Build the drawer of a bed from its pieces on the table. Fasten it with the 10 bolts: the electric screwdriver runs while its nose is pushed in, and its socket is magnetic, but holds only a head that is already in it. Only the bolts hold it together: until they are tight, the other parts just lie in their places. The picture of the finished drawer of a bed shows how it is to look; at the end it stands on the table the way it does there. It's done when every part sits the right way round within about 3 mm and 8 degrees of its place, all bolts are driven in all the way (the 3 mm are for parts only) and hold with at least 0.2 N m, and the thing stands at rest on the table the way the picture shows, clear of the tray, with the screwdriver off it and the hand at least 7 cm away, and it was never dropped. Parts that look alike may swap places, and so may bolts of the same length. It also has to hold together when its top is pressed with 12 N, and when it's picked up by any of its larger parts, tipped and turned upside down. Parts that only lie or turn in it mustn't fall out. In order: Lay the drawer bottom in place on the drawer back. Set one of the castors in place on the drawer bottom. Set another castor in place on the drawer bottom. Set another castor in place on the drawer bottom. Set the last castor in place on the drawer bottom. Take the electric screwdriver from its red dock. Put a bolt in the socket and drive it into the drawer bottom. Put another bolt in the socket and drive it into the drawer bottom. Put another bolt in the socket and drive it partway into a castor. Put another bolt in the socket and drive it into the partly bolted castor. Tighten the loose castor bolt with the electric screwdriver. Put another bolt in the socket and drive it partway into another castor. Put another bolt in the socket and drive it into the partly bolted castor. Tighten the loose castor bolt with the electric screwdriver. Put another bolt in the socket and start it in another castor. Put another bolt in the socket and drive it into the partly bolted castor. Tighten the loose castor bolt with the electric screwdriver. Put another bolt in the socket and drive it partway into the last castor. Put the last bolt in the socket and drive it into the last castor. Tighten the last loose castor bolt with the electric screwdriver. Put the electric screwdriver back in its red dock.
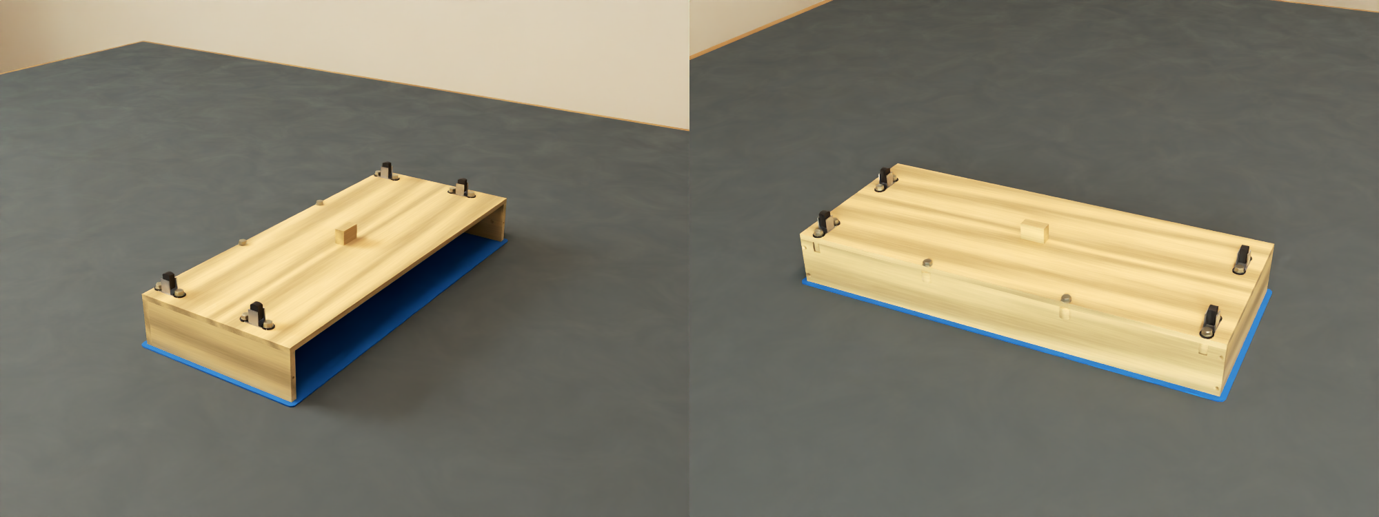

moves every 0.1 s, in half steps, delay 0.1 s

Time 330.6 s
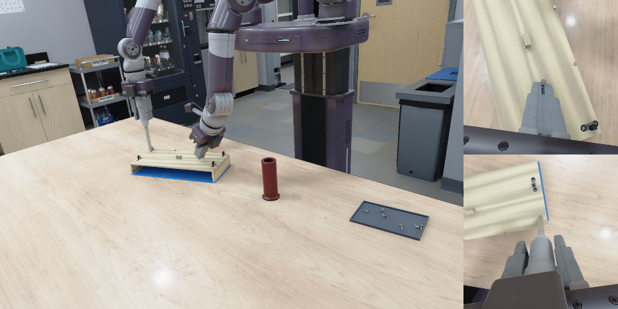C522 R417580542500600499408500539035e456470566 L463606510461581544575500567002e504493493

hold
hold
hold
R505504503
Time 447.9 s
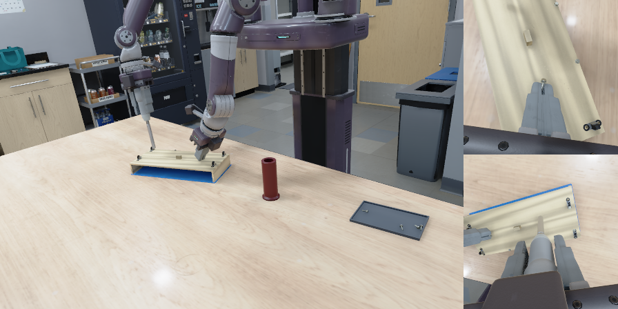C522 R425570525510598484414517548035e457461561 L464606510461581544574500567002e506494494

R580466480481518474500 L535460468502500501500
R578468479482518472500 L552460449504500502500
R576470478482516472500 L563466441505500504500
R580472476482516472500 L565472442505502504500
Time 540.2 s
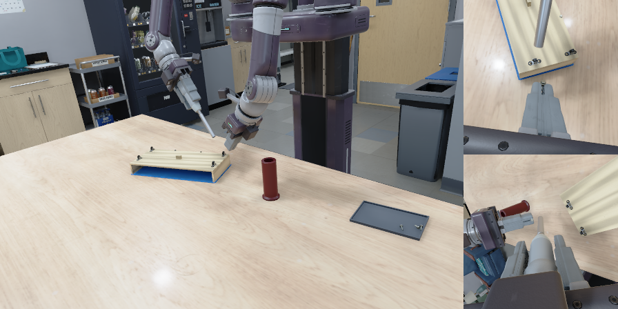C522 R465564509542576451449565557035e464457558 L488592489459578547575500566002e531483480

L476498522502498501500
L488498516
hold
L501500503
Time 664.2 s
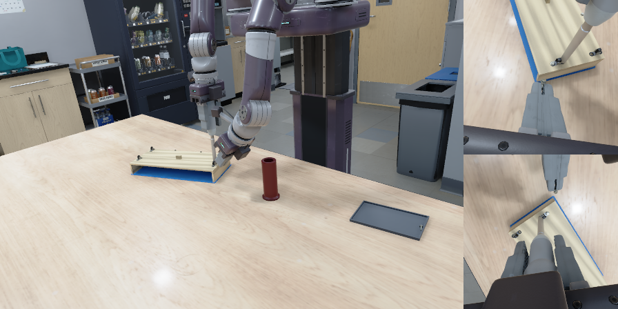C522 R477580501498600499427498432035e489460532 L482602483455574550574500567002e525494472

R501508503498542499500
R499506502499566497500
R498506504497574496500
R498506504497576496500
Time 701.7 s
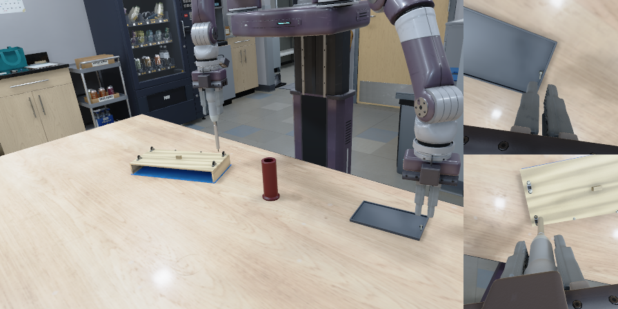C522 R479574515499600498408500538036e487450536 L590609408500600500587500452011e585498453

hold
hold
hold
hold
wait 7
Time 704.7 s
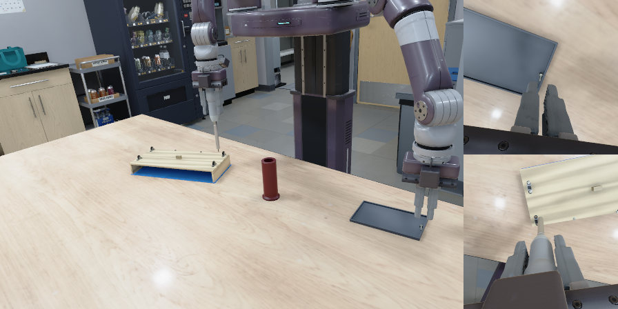C522 R479574515499600498408500538036e487450536 L590611409500600501588500452011e585500454

L502526505500496500500
L499522506
L498518504
L500514500
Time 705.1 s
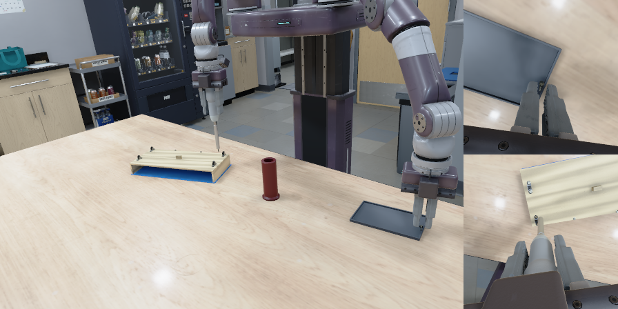C522 R479574515499600498408500538036e487450536 L590617409500600501589501454011e585508456

L500510500
L501506503
hold
L500502504
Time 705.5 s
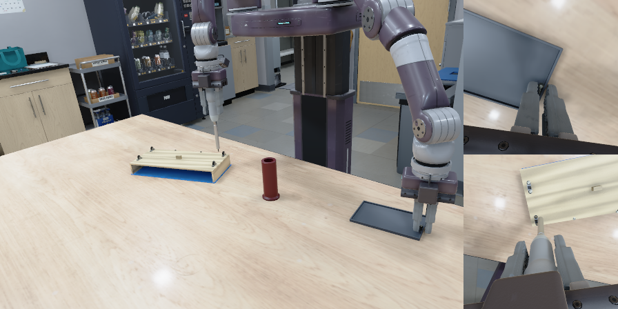C522 R479574515499600498408500538036e487450536 L590619409500600501589500454011e584513457

hold
hold
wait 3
L500500504
hold
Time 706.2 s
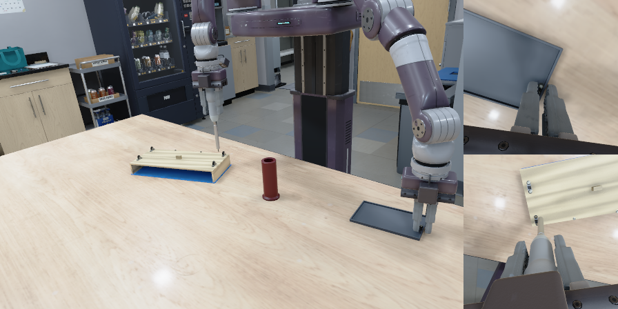C522 R479574515499600498407500538036e487450536 L590619409500600501589500454011e584513457

hold
L500498504
L500498504500500500497
hold
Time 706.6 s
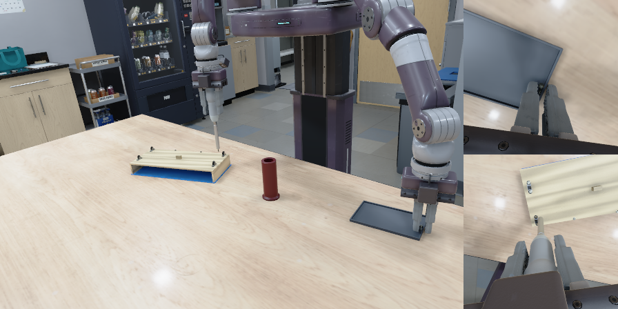C522 R479574515499600498407500538036e487450536 L590619409500600501589500454009e584512457

hold
L501500503498500499497
hold
hold
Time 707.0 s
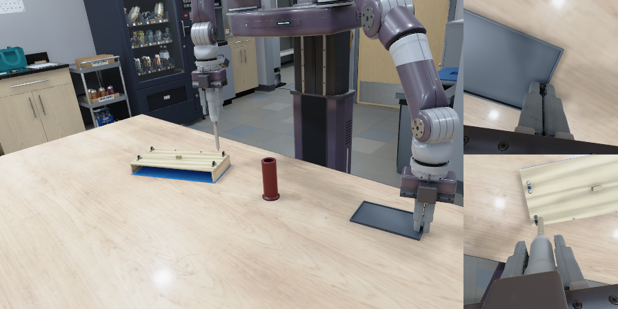C522 R479574515499600498408500538036e487450536 L590619409501600501589500454006e584512457

hold
hold
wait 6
L503496504
L503494504
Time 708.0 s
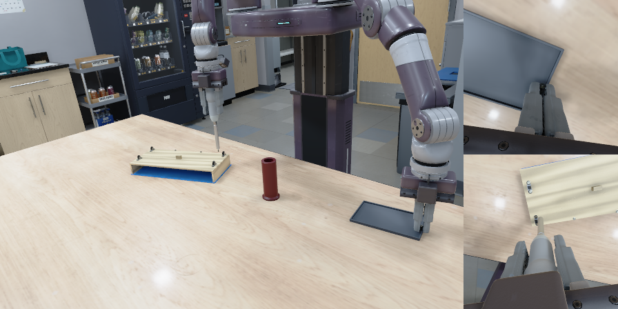C522 R479574515499600498408500538036e487450536 L590619409500600501589500454006e584512457

L497488505
L493482510
L487486518
L484494521
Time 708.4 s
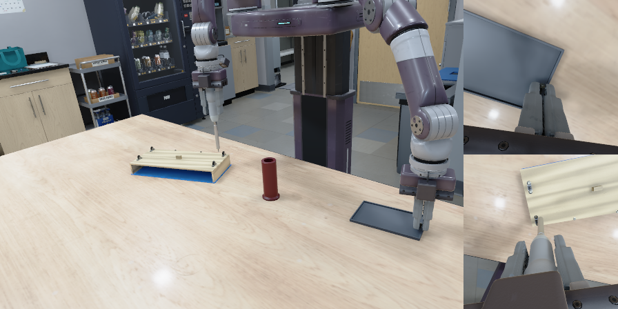C522 R479574515499600498407500538036e487450536 L590617410501600500589500454006e584508456

L485502517
L492508512
L497508507
L498504504499500502500
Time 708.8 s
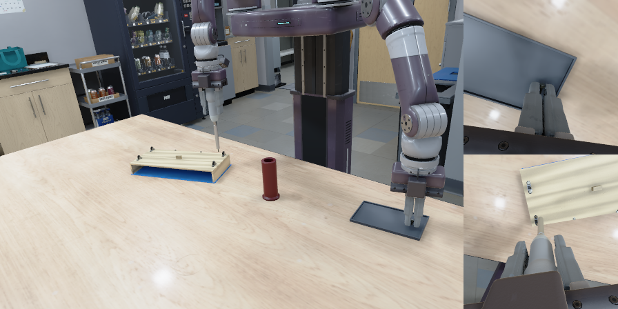C522 R479574515499600498408500538036e487450536 L587618413501600500589499454006e583505455

L501502503
hold
hold
hold
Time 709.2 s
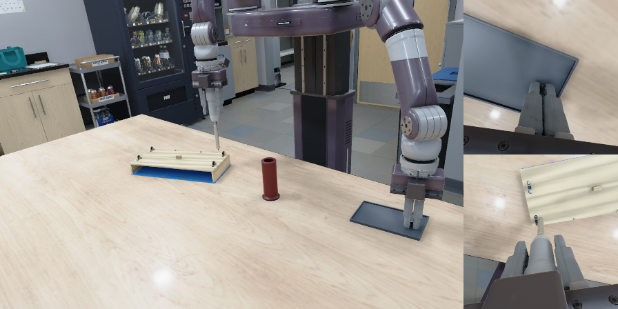C522 R479574515499600498407500538036e487450536 L587619413500600500589500454006e583507456

hold
hold
hold
hold
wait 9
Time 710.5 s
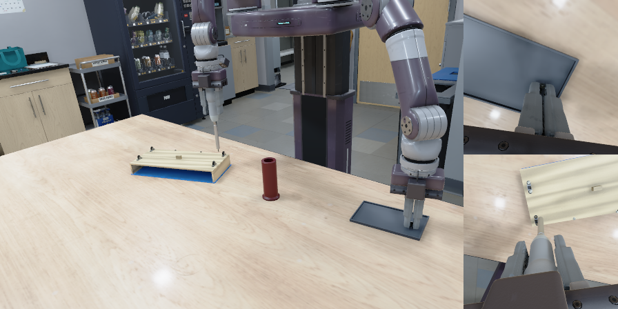C522 R479574515499600498408500538036e487450536 L587619413500600500589500454006e583507456

hold
hold
hold
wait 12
L499498502500500500505
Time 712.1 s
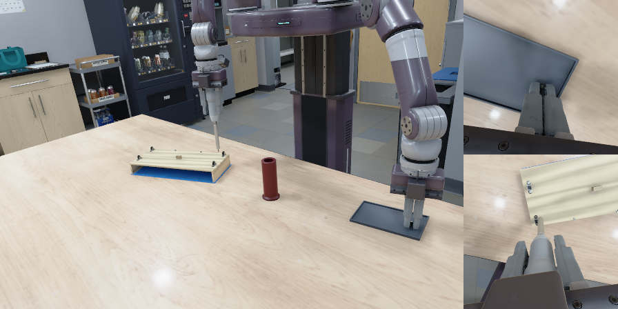C522 R479574515499600498408500538036e487450536 L587619413500600500589500454006e583507456

hold
L501498503
hold
L501494503
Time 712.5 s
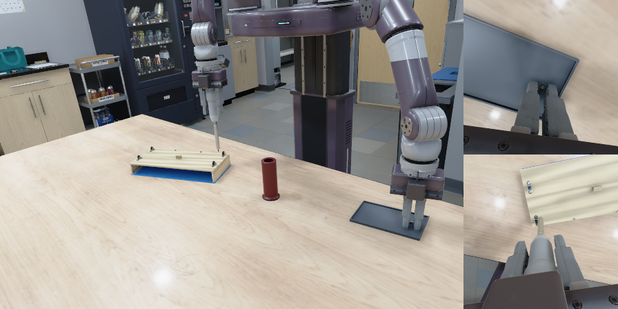C522 R479574515499600498407500538036e487450536 L587619413500600500589500454011e583507456

L499490502
L497484501500500500497
L497476501
L496470498500498500500
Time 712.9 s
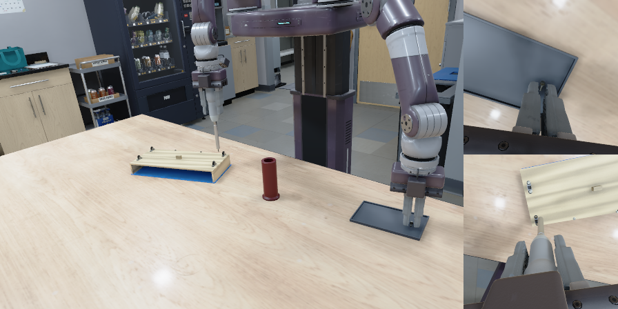C522 R479574515499600498408500538036e487450536 L587617413500600500589500454006e583505455

L495468497500498500503
L494474499
L496482500
L497490501
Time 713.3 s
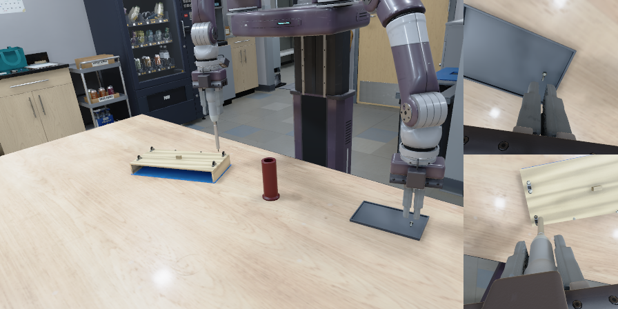C522 R479574515499600498408500538036e487450536 L585612412500600500589500455009e582499454

L499494502
L499496502
hold
hold
hold
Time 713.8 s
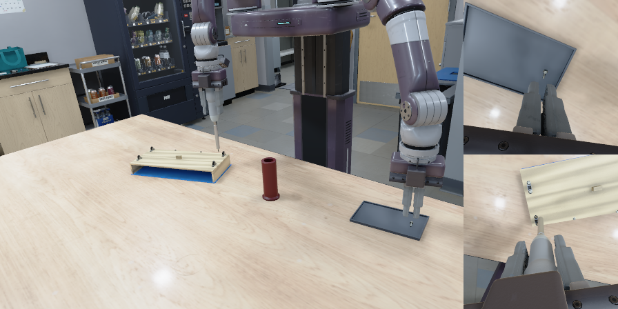C522 R479574515499600498408500538036e487450536 L585611412500600500589500454009e582498453

hold
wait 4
L501502503
L501508503500502500500
L502514501498506499500
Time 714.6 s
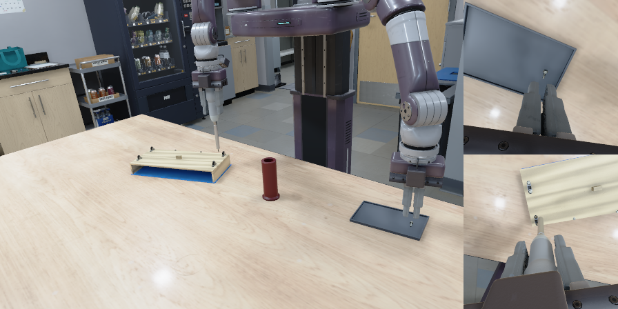C522 R479574515499600498407500538036e487450536 L585611412500600501589500454009e582498453

L502520501498508499500
L501522503500508500500
L501520503
L501516503498502499500
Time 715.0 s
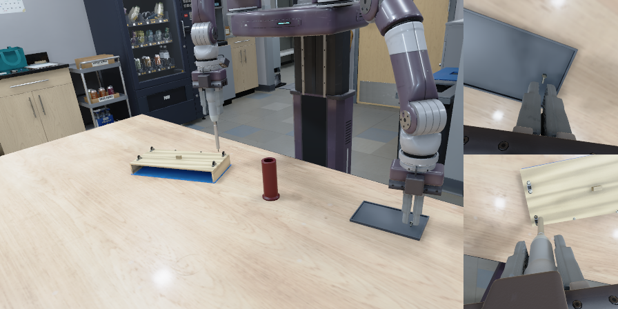C522 R479574515499600498407500538036e487450536 L585616412500600501586500450009e582504455

L501512503
L500508504
L500504504
hold
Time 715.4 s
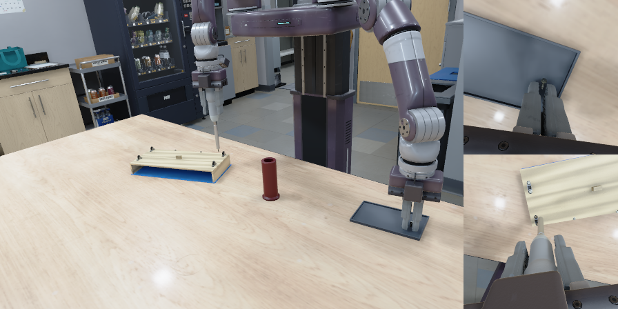C522 R479574515499600498407500538036e487450536 L586619412501600500586499449009e582508456

hold
hold
hold
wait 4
L501498503500500500492
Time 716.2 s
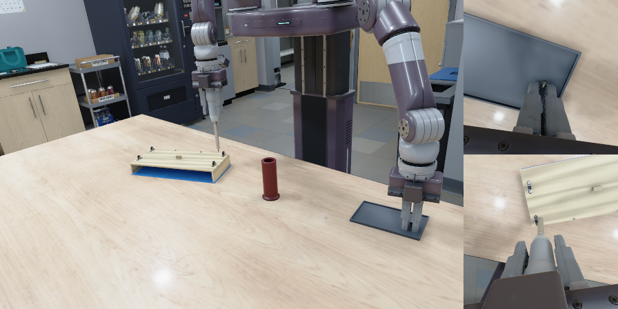C522 R479574515499600498408500538036e487450536 L586620412501600500586499449009e582509456

hold
L501496503
hold
hold
hold
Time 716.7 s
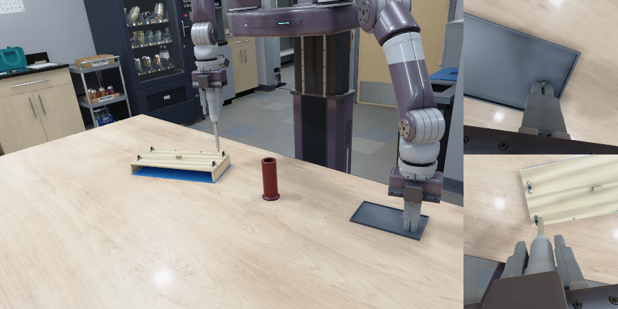C522 R479574515499600498408500538036e487450536 L586620412501600500586499449002e582509456

hold
hold
hold
hold
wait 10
